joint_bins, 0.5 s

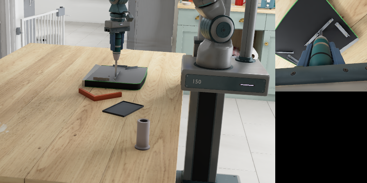R joints 67 27 -41 118 26 43 7, -24 -424 169, 0 0 -100, 75 -66 0, 36. Torso joints 506. Base. Camera 1964 -152 581, -95 -8 -29, -10 99 4

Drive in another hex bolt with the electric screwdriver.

129 129 129 128 129 127 127 60 128 128 128 128
